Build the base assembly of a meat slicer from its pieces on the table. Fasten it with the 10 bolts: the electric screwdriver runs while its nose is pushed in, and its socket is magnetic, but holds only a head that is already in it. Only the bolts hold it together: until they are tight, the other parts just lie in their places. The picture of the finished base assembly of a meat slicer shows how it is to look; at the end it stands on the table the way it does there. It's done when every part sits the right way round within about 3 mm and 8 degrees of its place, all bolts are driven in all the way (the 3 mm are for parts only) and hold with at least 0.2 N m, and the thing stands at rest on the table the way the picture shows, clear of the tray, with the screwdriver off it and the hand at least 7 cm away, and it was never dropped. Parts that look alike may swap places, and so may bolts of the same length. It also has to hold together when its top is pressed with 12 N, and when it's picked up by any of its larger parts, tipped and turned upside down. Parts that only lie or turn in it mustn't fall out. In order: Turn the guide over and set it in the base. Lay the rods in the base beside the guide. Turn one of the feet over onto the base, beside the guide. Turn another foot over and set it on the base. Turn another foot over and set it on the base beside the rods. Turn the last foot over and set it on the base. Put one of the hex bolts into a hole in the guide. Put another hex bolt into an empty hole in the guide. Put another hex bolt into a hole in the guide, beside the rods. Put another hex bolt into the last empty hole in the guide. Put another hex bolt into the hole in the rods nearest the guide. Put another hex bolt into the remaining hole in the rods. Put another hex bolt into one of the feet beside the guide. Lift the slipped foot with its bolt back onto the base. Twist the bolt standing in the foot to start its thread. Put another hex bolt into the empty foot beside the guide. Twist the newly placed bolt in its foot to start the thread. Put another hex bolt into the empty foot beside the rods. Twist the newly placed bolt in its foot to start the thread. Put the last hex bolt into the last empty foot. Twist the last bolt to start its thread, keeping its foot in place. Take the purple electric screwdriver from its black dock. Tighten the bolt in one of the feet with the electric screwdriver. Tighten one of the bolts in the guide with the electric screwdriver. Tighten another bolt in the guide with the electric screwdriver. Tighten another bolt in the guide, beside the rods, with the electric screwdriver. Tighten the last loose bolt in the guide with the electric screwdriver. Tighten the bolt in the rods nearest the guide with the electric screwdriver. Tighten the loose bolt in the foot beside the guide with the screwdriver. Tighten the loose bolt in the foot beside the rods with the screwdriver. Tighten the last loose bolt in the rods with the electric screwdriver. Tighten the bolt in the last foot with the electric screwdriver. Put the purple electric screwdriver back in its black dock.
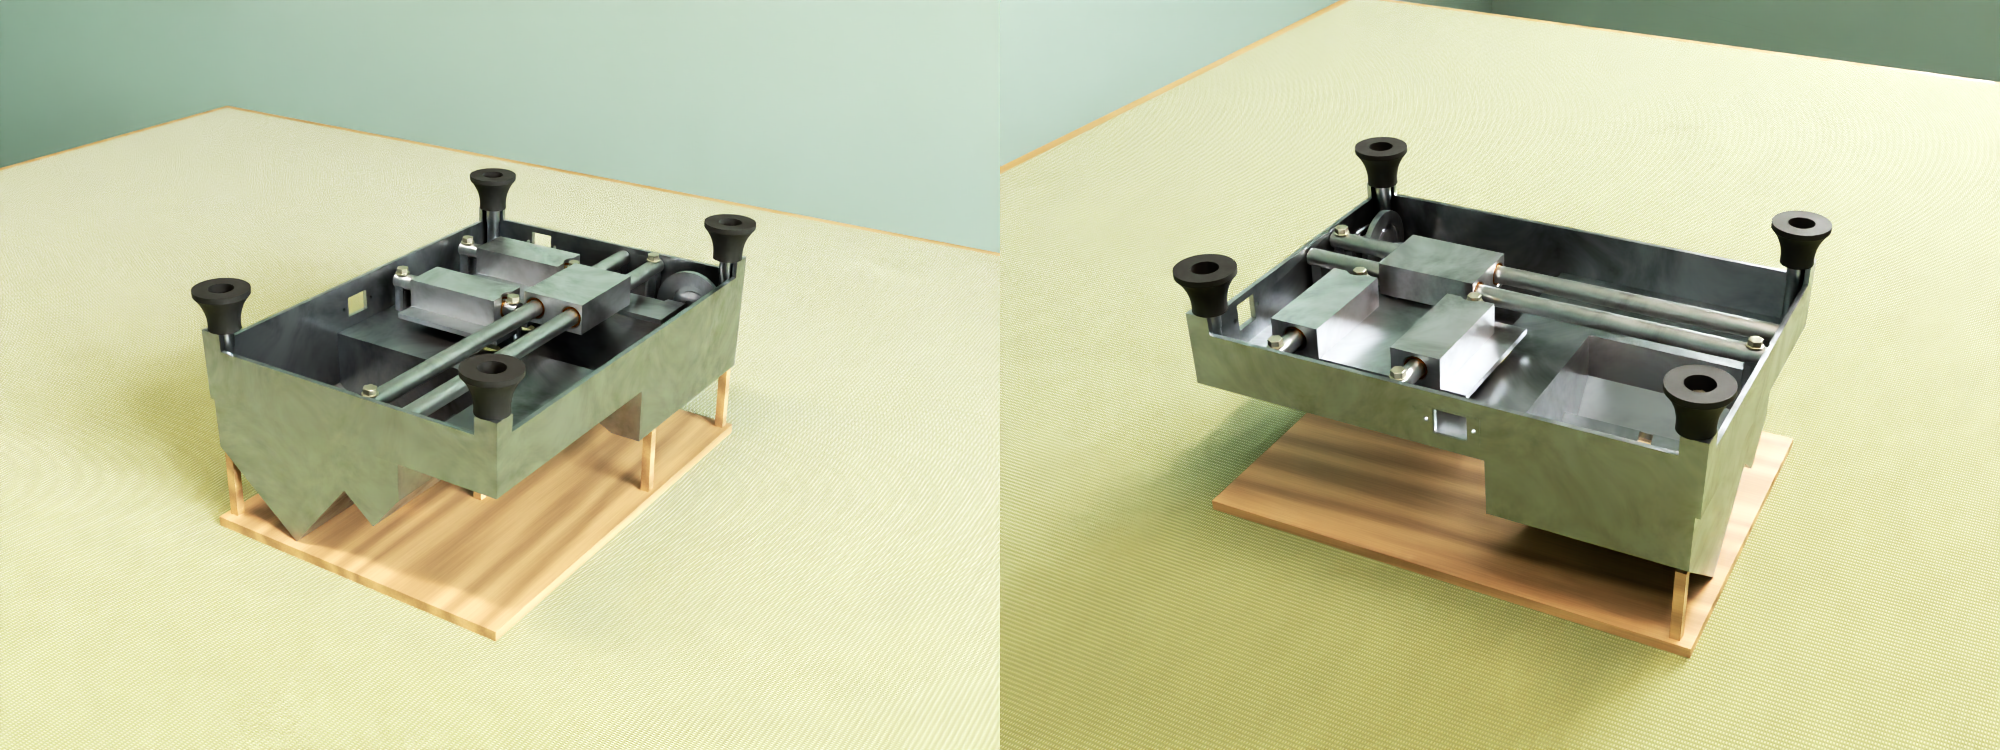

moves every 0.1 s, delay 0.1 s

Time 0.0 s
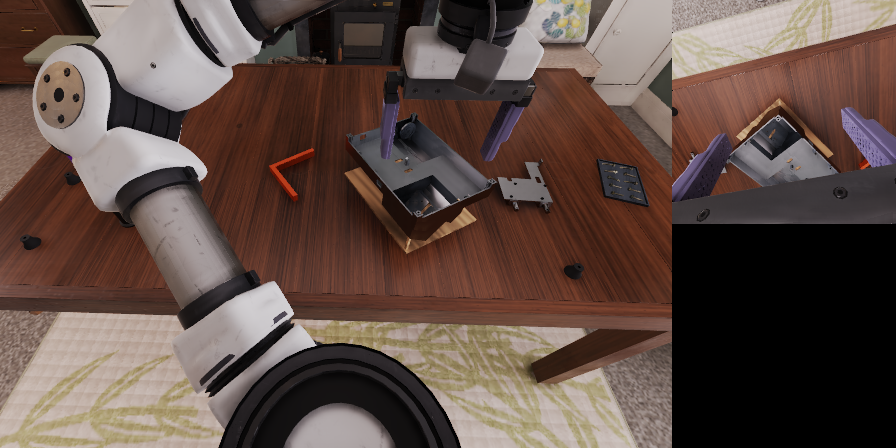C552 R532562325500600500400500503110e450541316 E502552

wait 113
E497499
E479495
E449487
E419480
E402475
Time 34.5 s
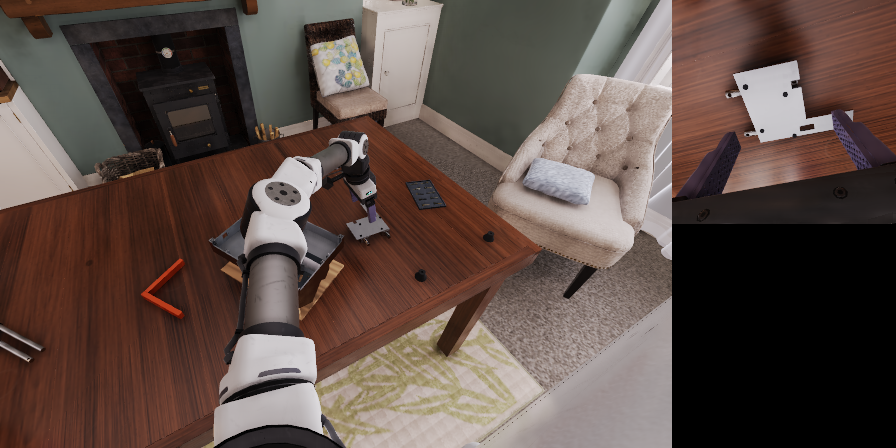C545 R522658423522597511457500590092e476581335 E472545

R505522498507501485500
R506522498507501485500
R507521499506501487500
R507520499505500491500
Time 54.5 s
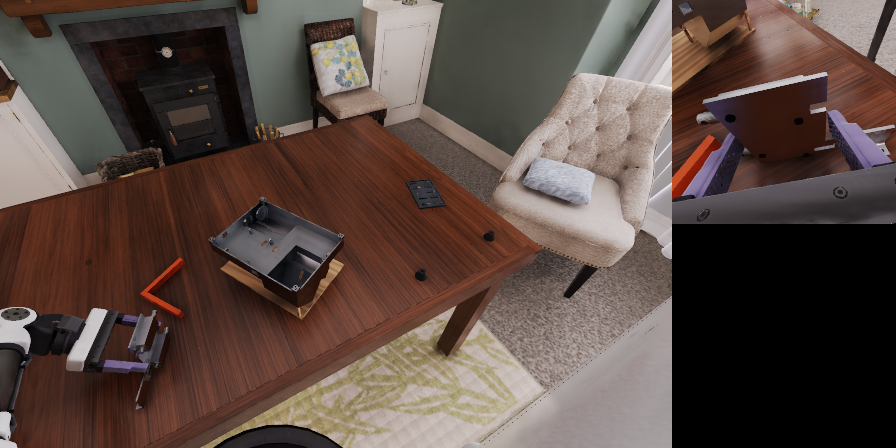C545 R403665324585552509515494401084e409611251 E472545

R495497504
R493496505500500502500
R495497505499500505500
R497499504498501509500
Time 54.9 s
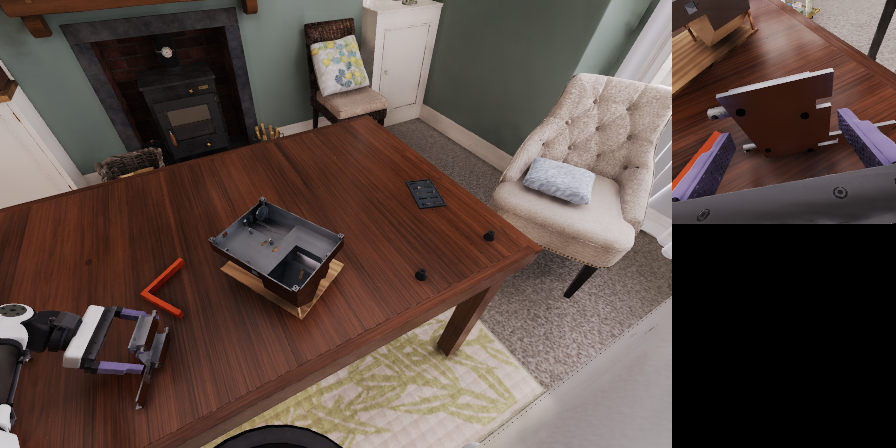C545 R400663326583554509515494401110e408609253 E472545

R499501502496501514500
R501501500496502517500
R502502499496502518500
R501502499496502518500
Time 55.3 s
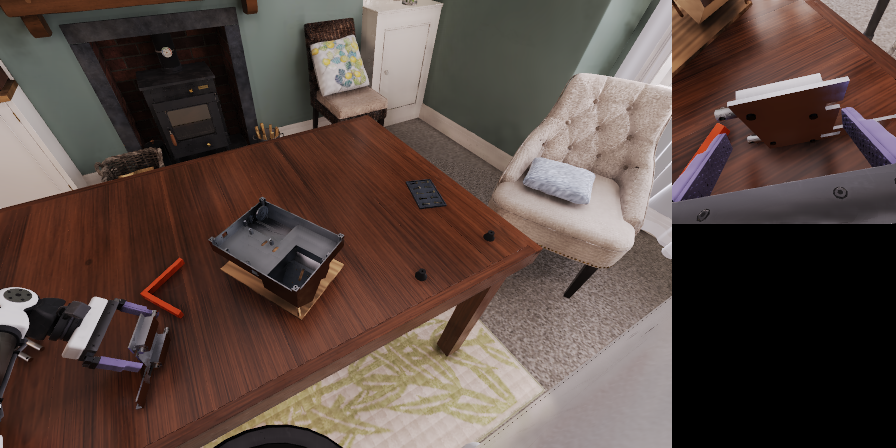C545 R401664326571570504514492401110e406603248 E472545

R500502500496502518500
R501502500496502519500e495478491
R501501500496502519500
R500501499497502519500
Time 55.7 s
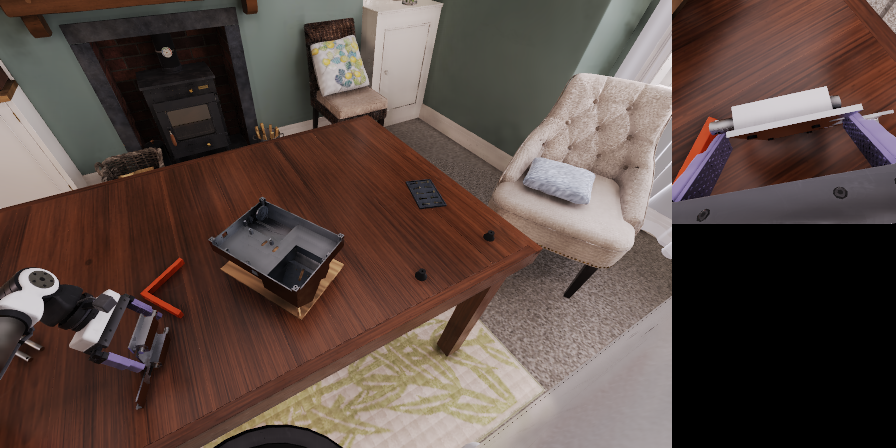C545 R401664326549587497514489402110e404594244 E472545

R500500500497502518500
R500500500497502518500
R501500501497502519500
R501499501497502519500
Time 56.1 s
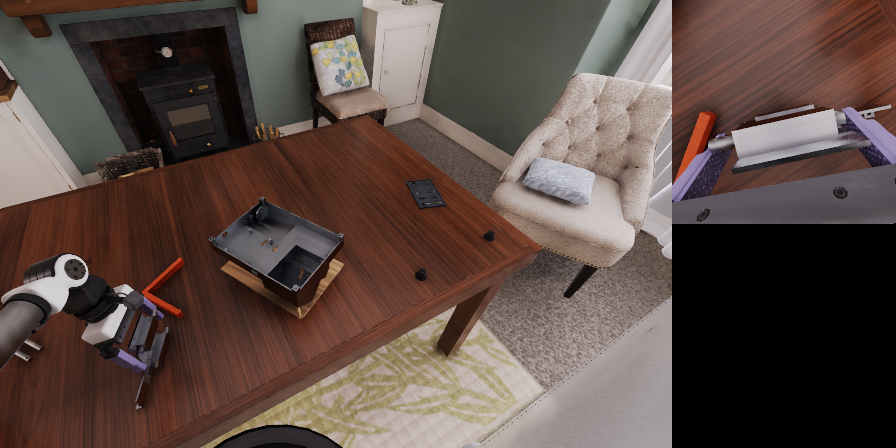C545 R401665326524597492514488402110e403586244 E472545

R501499500497502518500
R500499500497502518500
R500500500497502519500
R501500501497502519500
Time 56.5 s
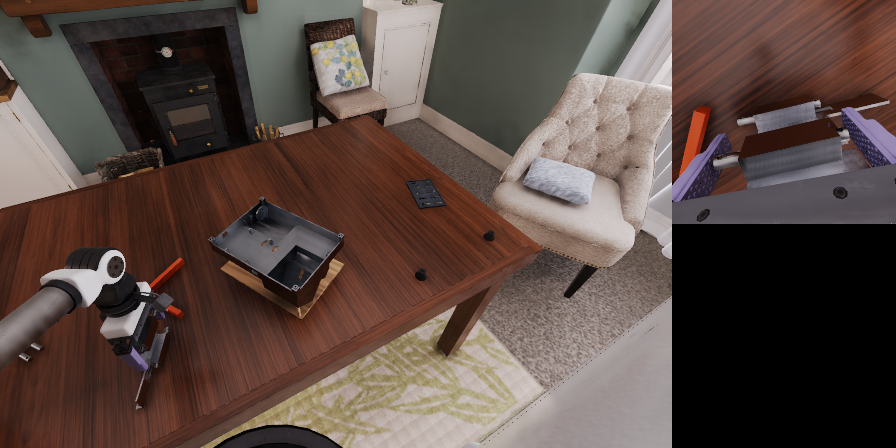C545 R402664326496599487514488402110e403578247 E472545

R501500501498502519500
R500500500498502519500e501492515
R500500499498502519500
R500500500498502519500
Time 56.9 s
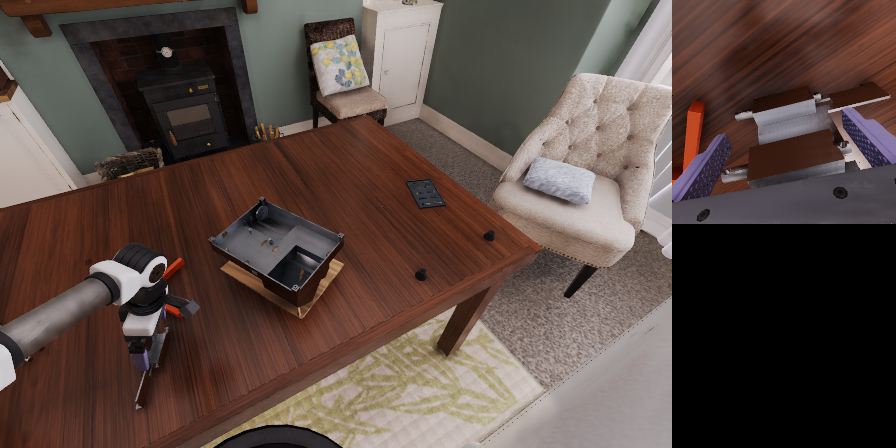C545 R402664326468594484515489402110e403574254 E472545

R500499501498502519500
R501499501498502518500
R502498501498502519500
R502498500498502519500
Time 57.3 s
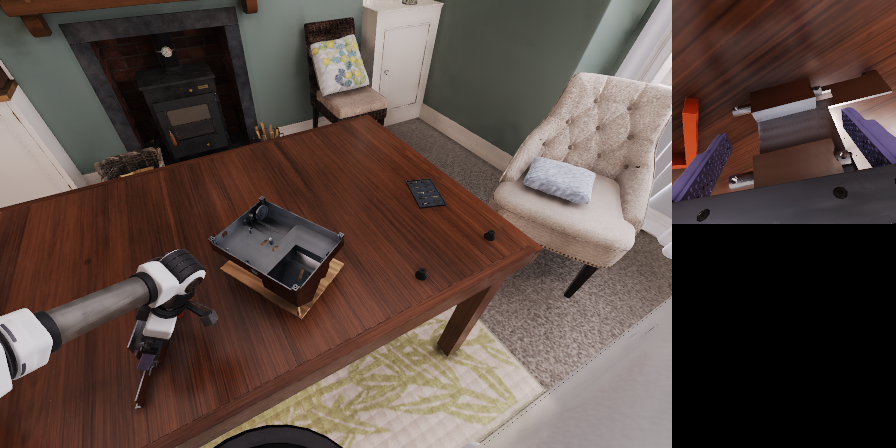C545 R402664326443581483515490402110e405572264 E472545

R502498500499502519500
R502498500499502519500
R502498501499502517500e507510525
R502499501499501515500
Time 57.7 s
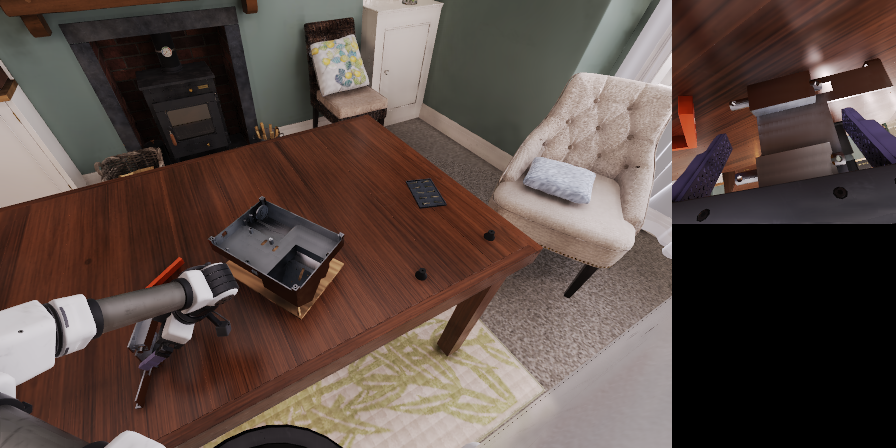C545 R403663326423561484514492401110e408574276 E472545

R501499500499501511500
R501501500500501507500
R500499500500500503500
hold
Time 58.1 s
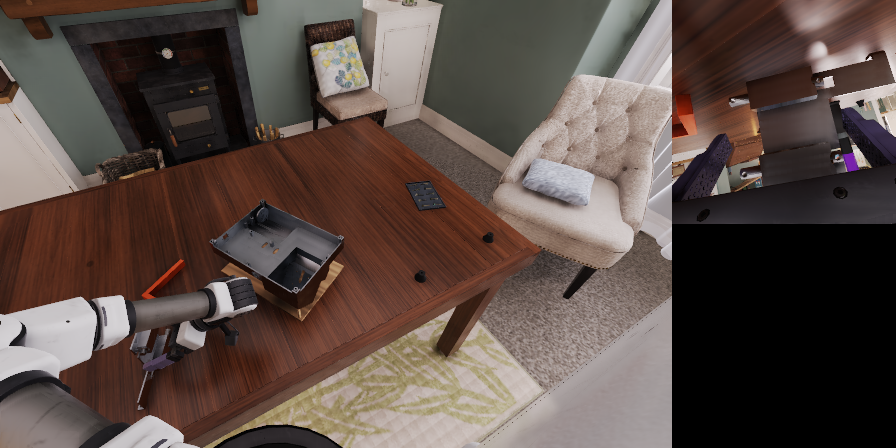C545 R403666327414550485514494401110e409579280 E472545

hold
R501501500500500500500
hold
R500500500
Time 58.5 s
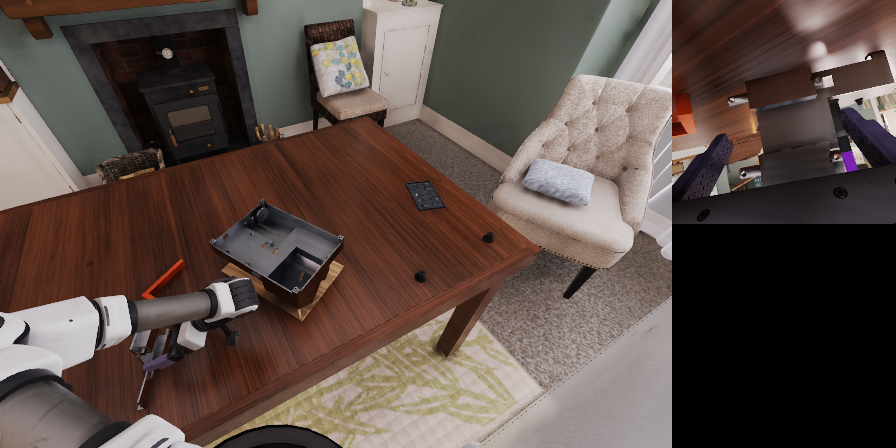C545 R403665327414549484514494401110e409579281 E472545

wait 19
R500500500500500500482
R500500499
R499501498
R498502496500499500500
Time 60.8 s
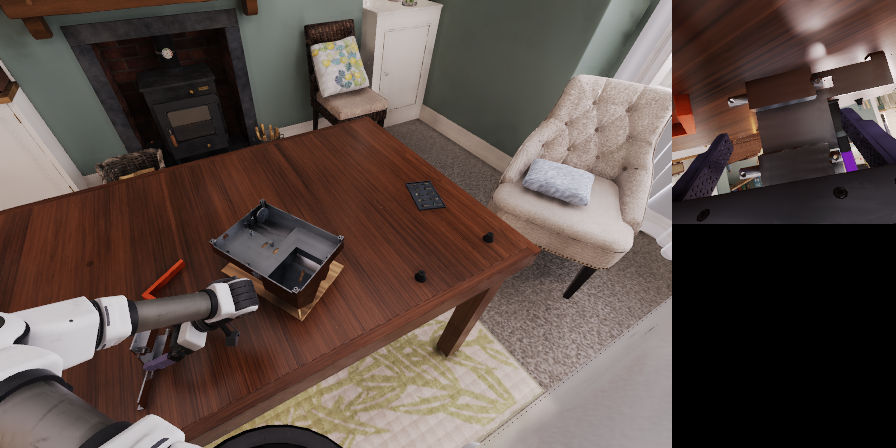C545 R403665326414549484514494401093e409579280 E472545

R497502494
R496502493500498500500
R495502494
R495503496
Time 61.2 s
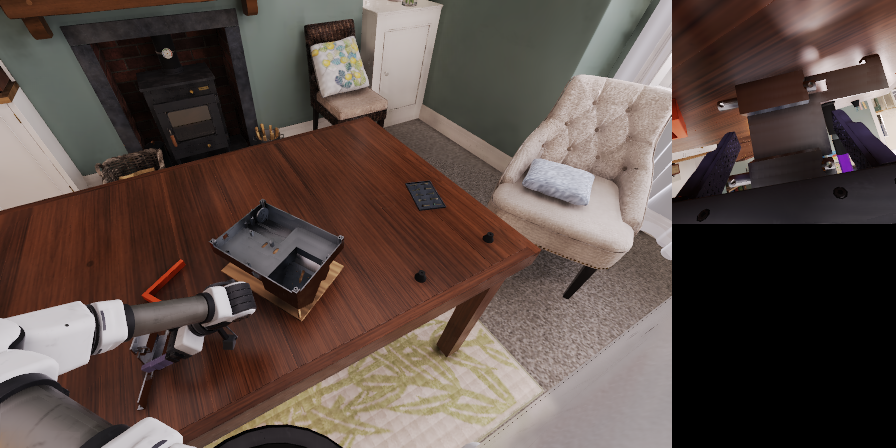C545 R402666324415549483516494402092e409579279 E472545

R497502498
hold
R500500500500500500472
hold
hold
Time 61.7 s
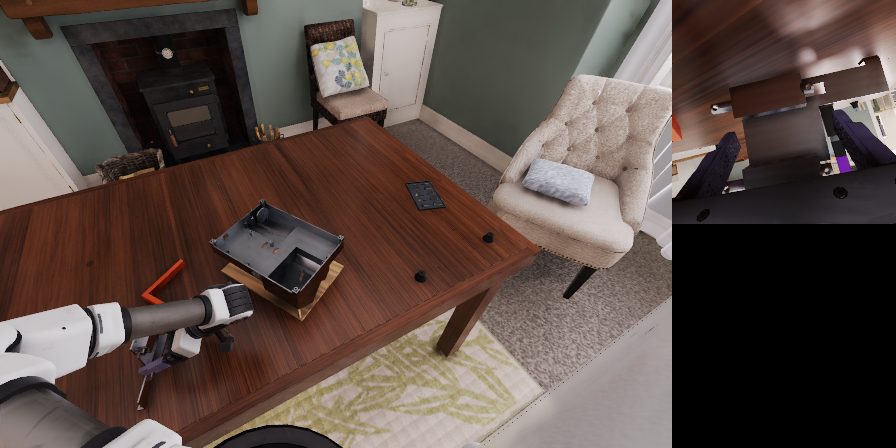C545 R401667323415549483516494402091e409579278 E472545

hold
hold
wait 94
R500498500
R500496500
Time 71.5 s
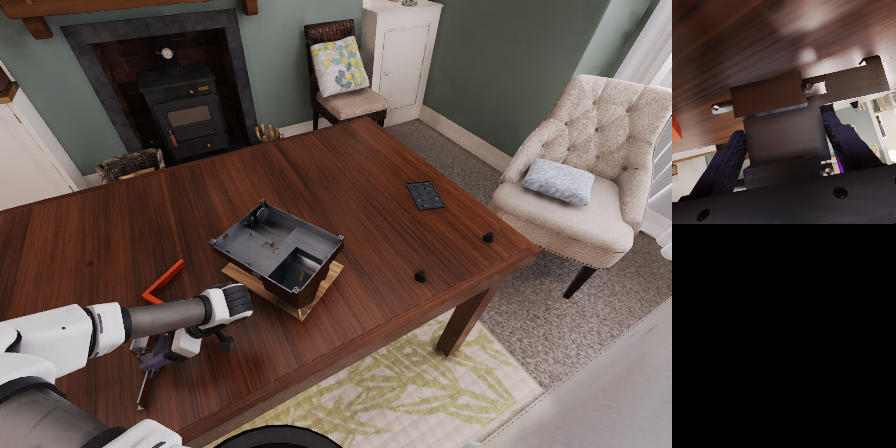C545 R401667323415550483516494402075e408579278 E472545

R500490500500499500500
R500483500
R502478502501496498500
R505479505501492496500
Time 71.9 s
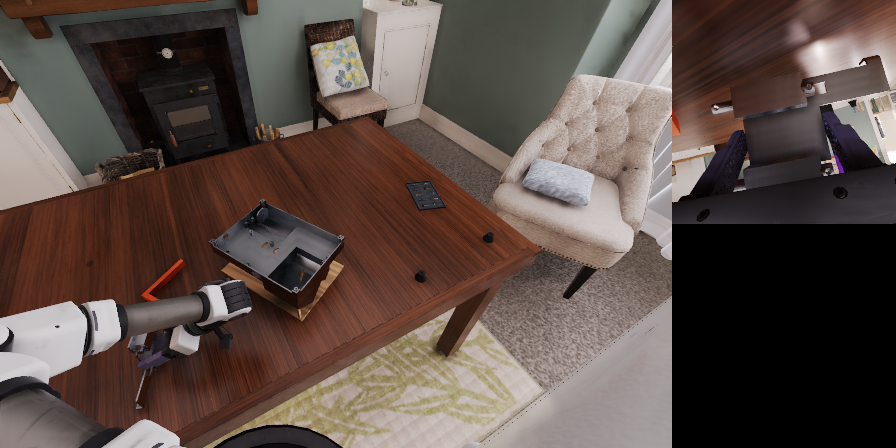C545 R401662323416550482518494402075e408575277 E472545

R508482508501489493500
R511485510502487492500e503492507
R512487510503485491500e506487512
R513487511503484491500e507484514
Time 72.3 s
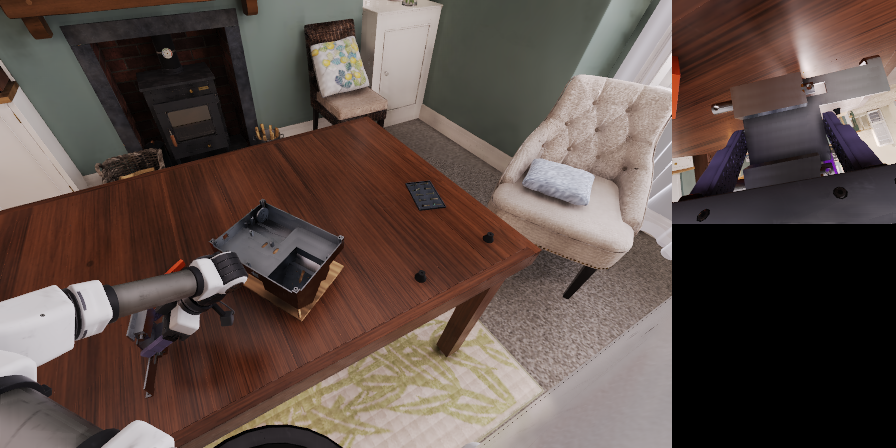C545 R405656327426560469534493406075e409571279 E472545

R513487512504484491500e507484512
R512486512504485492500e507483510
R512487511505485492500e506484509
R512486513506484492500e506483508
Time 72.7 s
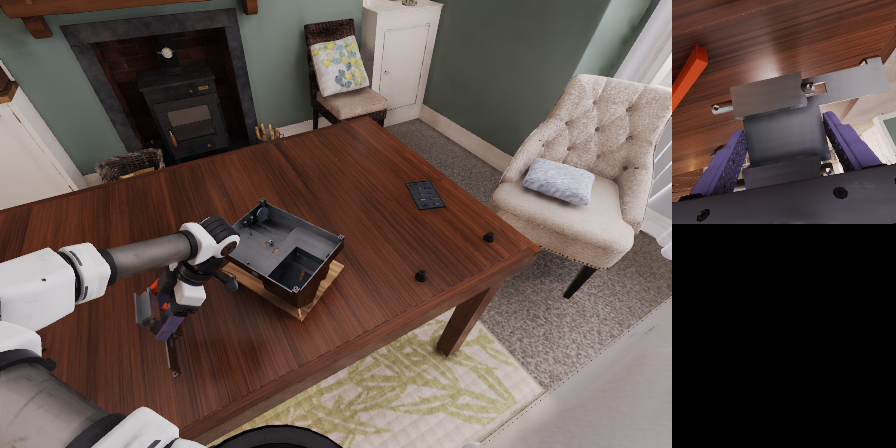C545 R411649332446572456556492418075e412564283 E472545

R512486513506484492500e505486506
R513488513506485493500
R513486513507485493500
R513486513507485493500
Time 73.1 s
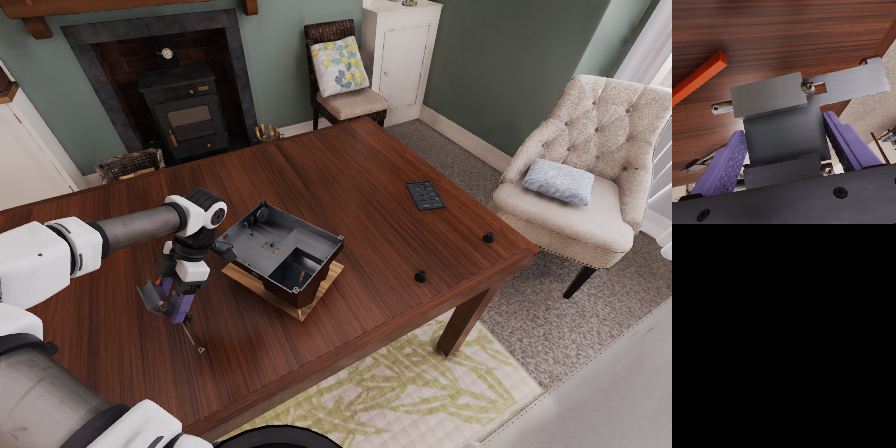C545 R415645337463581453571492430075e413561284 E472545

R513486513508484494500
R514487513508484495500
R513487514508484495500
R512487514508484495500
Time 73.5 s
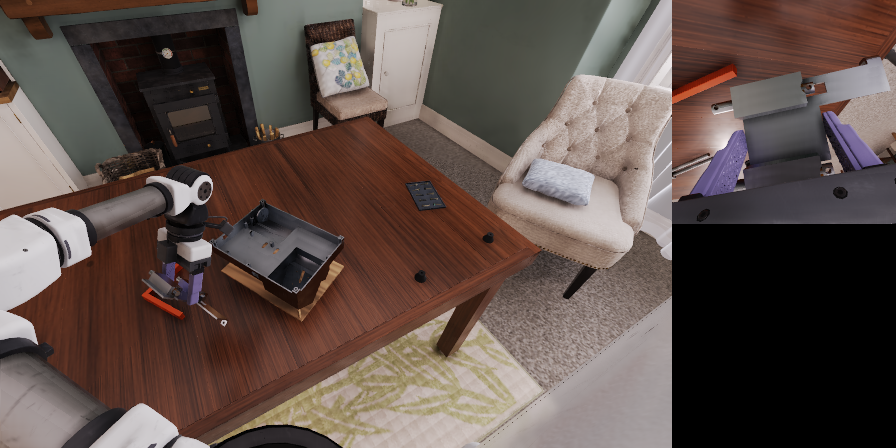C545 R421639344484589458587493451075e412561283 E472545

R511487514509485496500
R511486515510485496500
R512487515510484497500
R511490515509484497500
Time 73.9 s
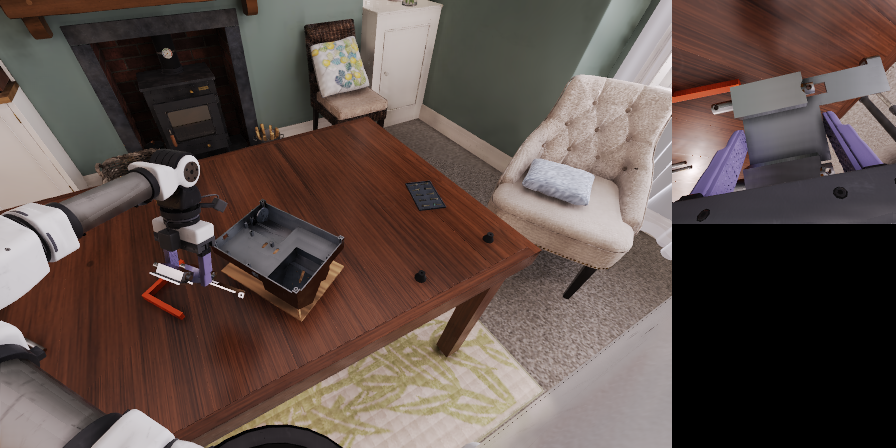C545 R426634350498595469595493471075e411561280 E472545

R511494515509485498500
R510498515510485499500
R511500515510485499500e496507493
R510502515510484500500
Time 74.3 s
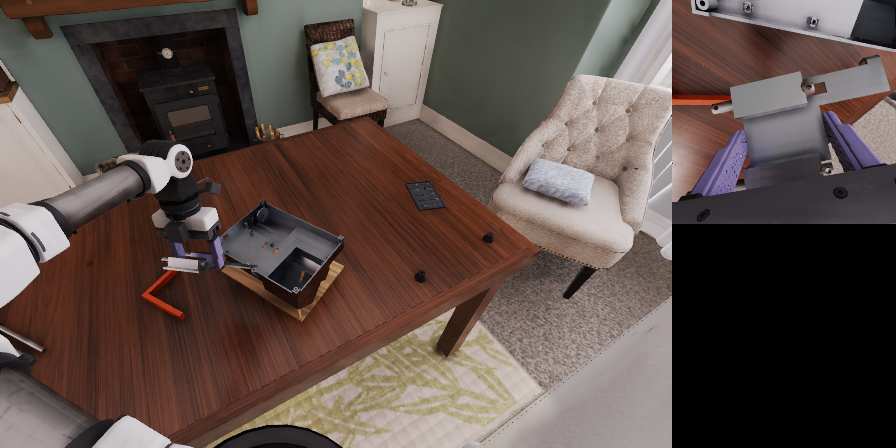C545 R430633356505598481599493490075e410563278 E472545

R510503515510484500500
R509502515510485501500
R509502515510485501500e498505497
R509502515510484502500
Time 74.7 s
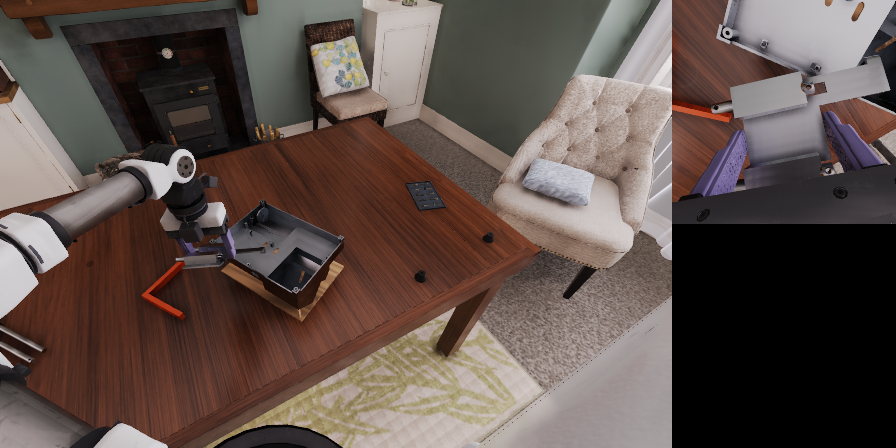C545 R434635362506600497599494512075e409565276 E472545

R509502515509484502500
R508501515509485503500
R508502515509485504500
R508502515509484505500
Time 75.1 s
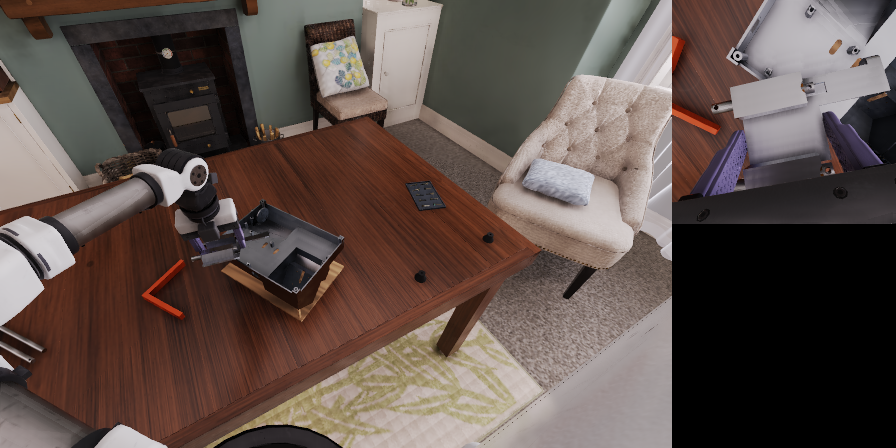C545 R437637369501599512594495535075e409564277 E472545

R508501515509484505500
R507501514509485505500
R507501513508485505500
R507501513508484506500
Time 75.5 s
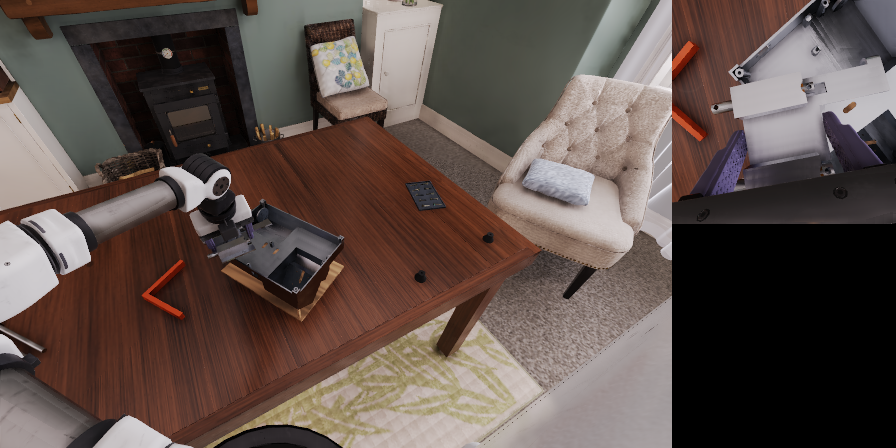C545 R440638375489597524583496555075e411562281 E472545

R506501513507484507500
R507501513507484507500
R507501513507484507500
R506501512506485508500
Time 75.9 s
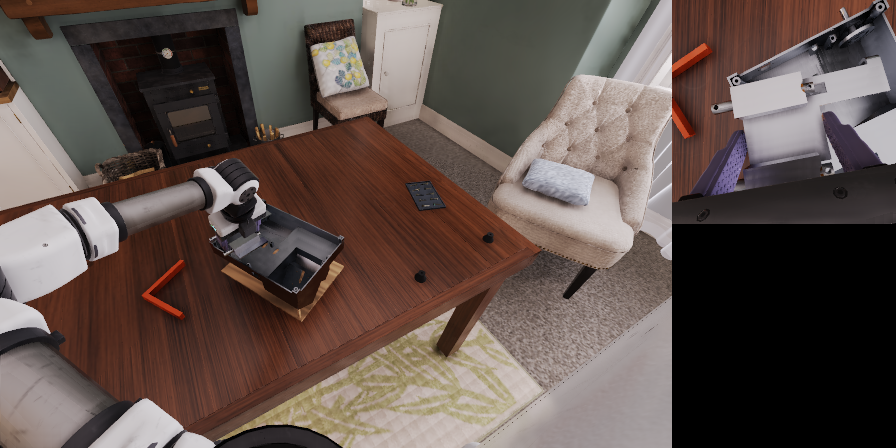C545 R443640381474592529568496573075e416561290 E472545

R506503511505487507500
R505506508504489506500
R504507505502493504500
R502506502501497502500
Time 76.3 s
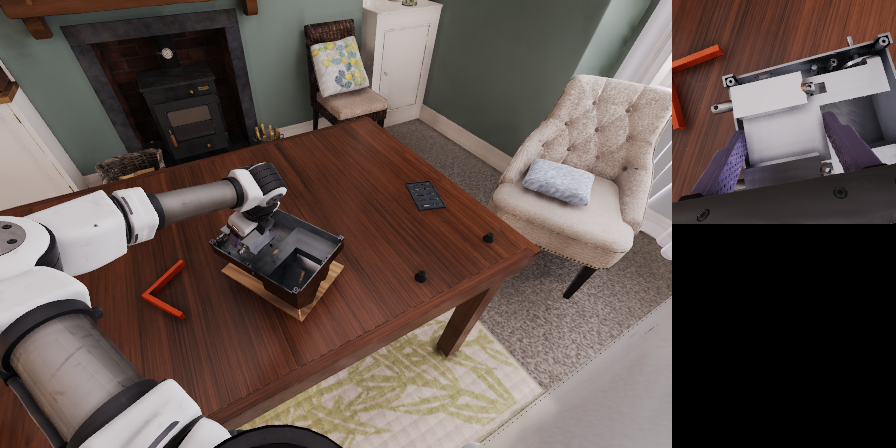C545 R445642385460587529554497584075e421563299 E472545

R501503501
hold
hold
hold
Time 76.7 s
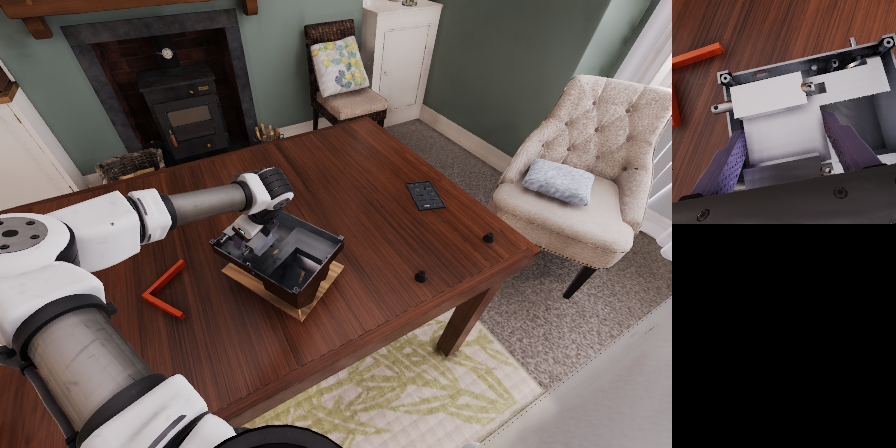C545 R446644385458586529553497585075e421564299 E472545

R500498499
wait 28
R500499500
R501501501500500499500
R501505502
R500509501500501500500
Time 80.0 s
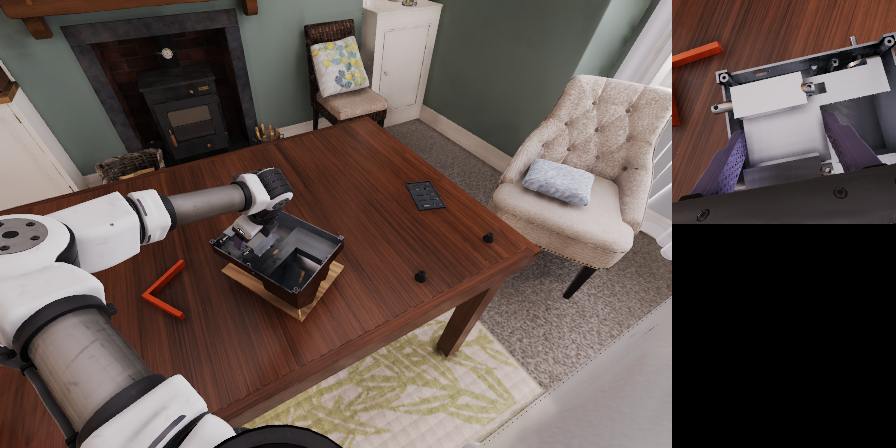C545 R446645386459587529553497585075e421565300 E472545

R499511500
R499510500500500500500
R500508500
R500507500
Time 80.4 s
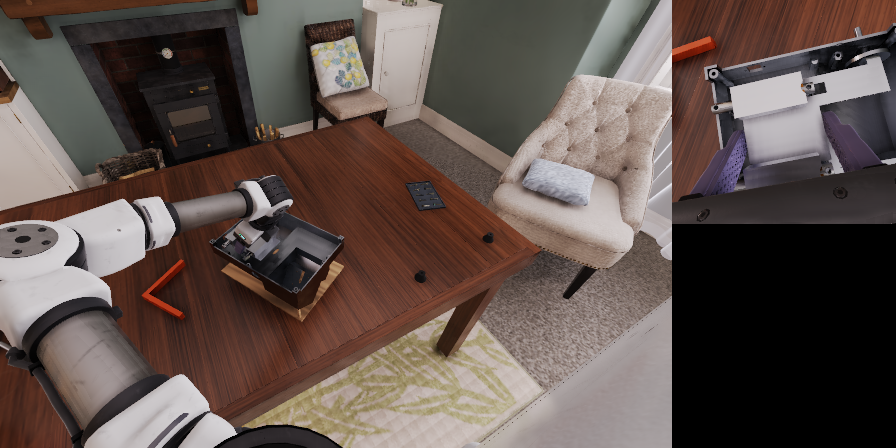C545 R446650386460587528554497584075e421567300 E472545

R500505500
R500503500
R500502500
R500502500
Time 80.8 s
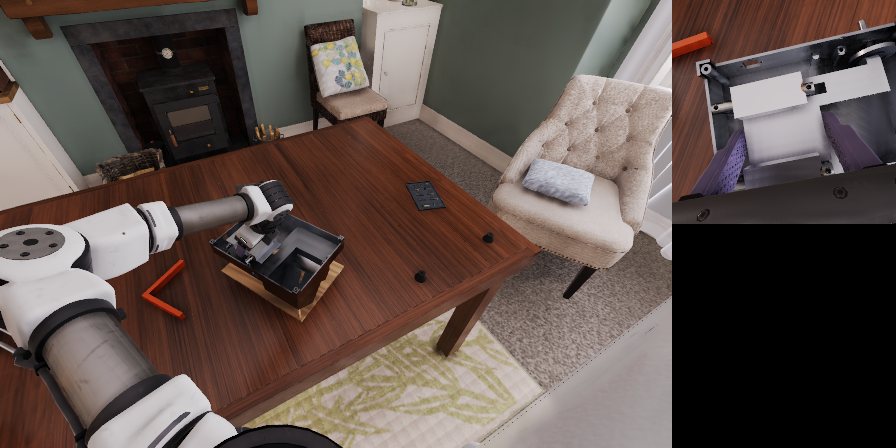C545 R445653386460587528553497584075e421569301 E472545

R501501500
R501500500
hold
hold
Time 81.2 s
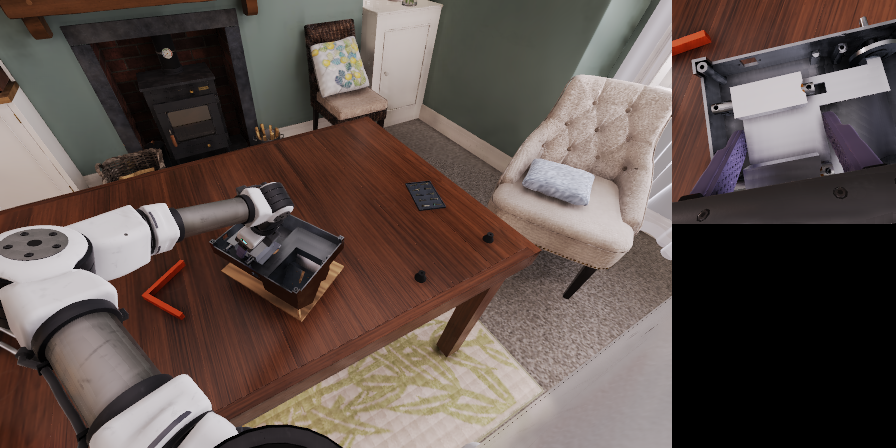C545 R446654386460587528553497584075e422570301 E472545

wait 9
R500499499
hold
R500500500
R500501500
R501502500
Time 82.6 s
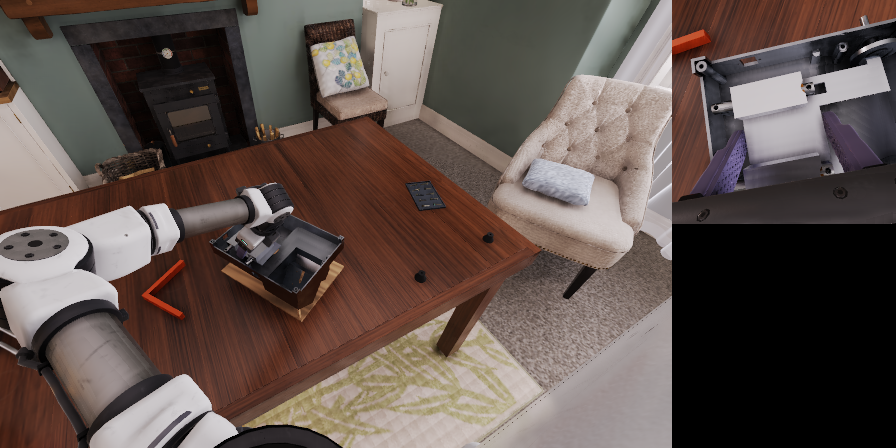C545 R445654386460587529554497584075e422570301 E472545

R501502500
hold
R501501501
hold
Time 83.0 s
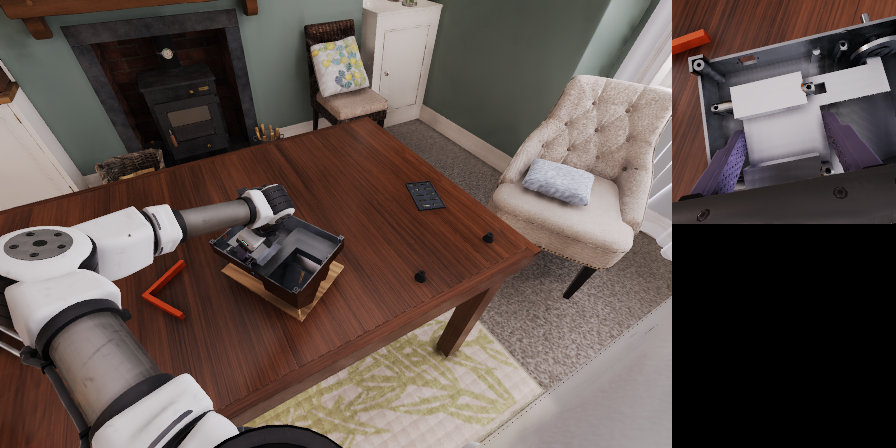C545 R446655387459587528554498584075e422570302 E472545

R501500500500500499500
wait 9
R501502501500500499514
R501502501500500499509
hold
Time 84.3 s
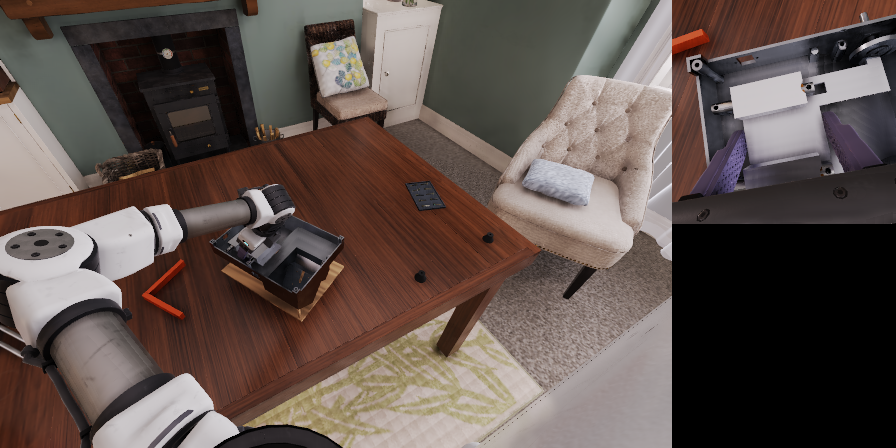C545 R446655387459587528554498584077e422571302 E472545

hold
hold
R499499500
R500498499
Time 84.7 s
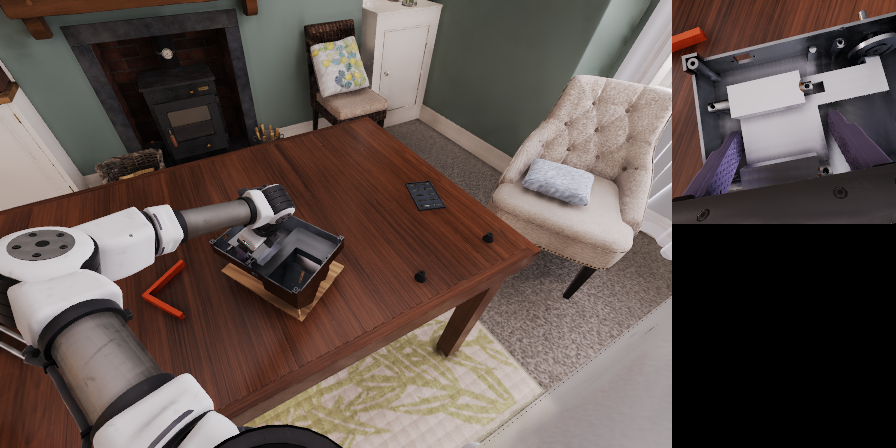C545 R446655387460587528554497584084e422571302 E472545

R501496499
R503492498
R506487496
R508483494
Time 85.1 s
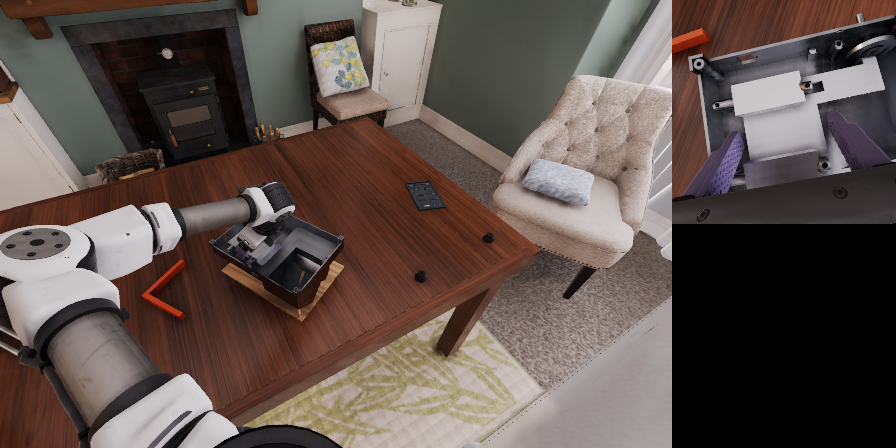C545 R447652386460587528554497584084e422569301 E472545

R507482494
R506485495
R504491497
R502495498
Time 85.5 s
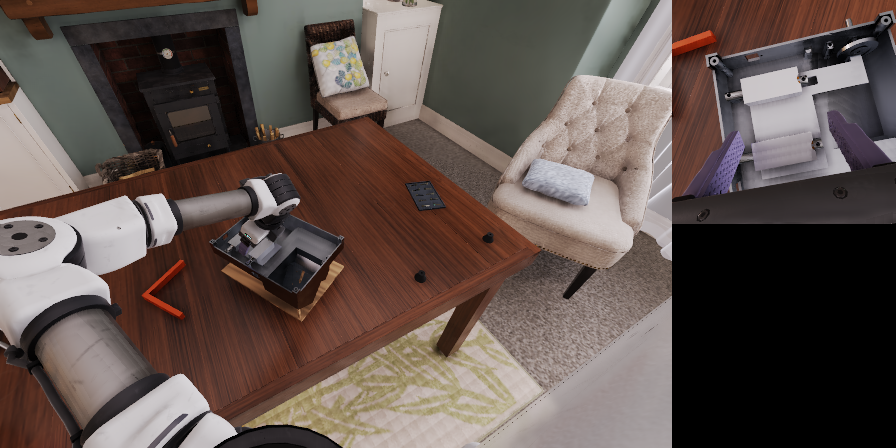C545 R450646384460587529554497584084e422565300 E472545

hold
hold
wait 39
E504500
E523501
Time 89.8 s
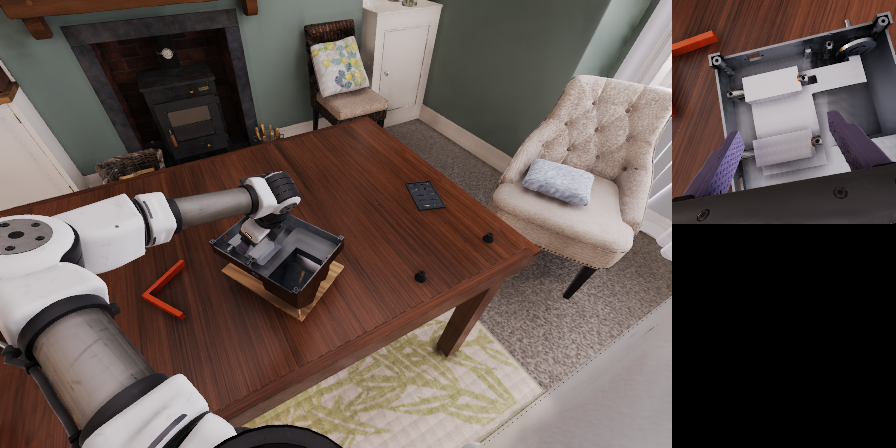C545 R450645383460587528554497584084e422565300 E472545

E553503
E588505
E615507
E628508
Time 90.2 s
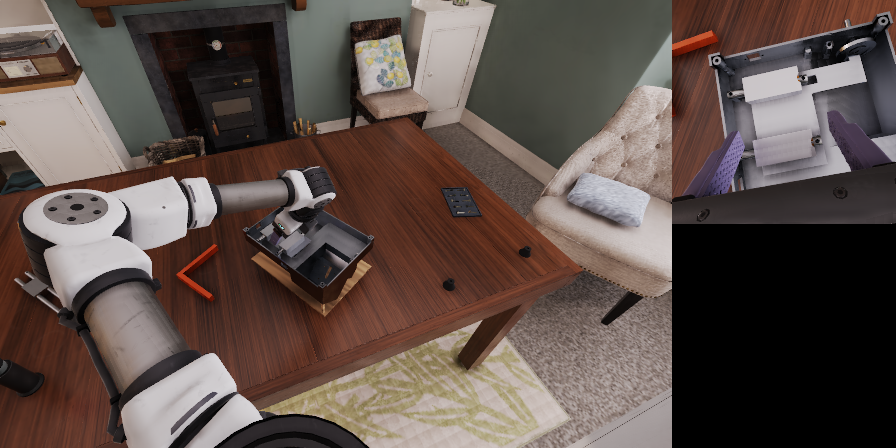C546 R488645391468587537572497569084e440565317 E486546

E625508
E605507
E572505
hold
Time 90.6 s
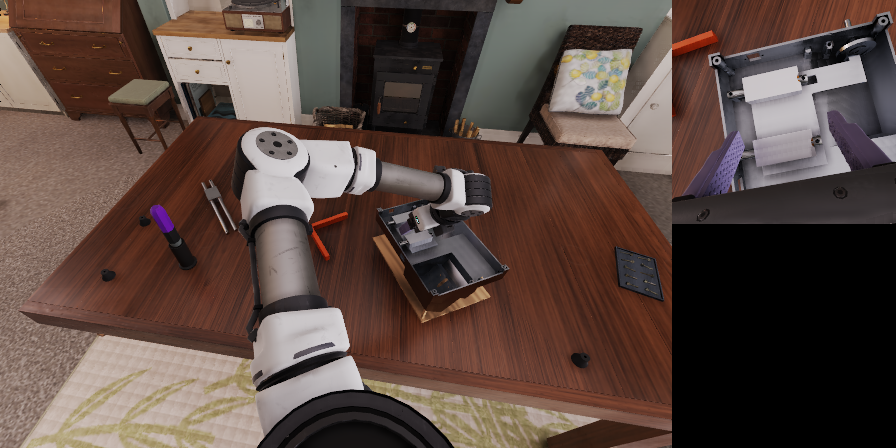C547 R567645378490587548597497525084e490564337 E515548

hold
hold
hold
hold
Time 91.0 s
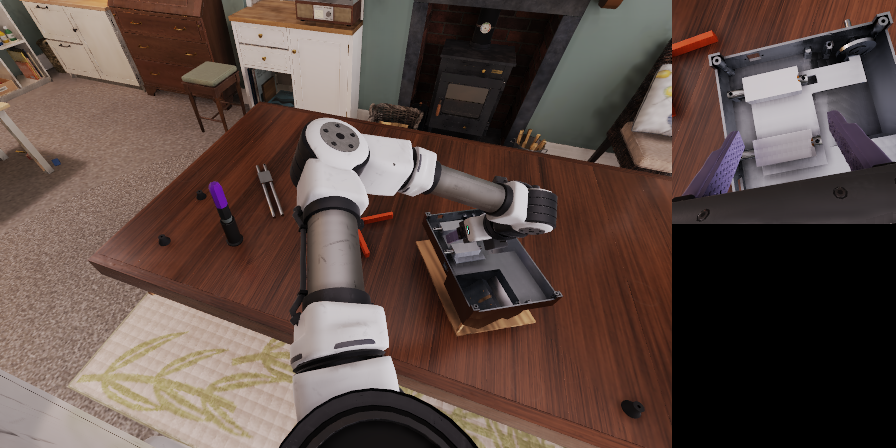C548 R580644372494587549599497516084e499564337 E520548

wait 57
R501498500
R501495500
R500492500
R500491500
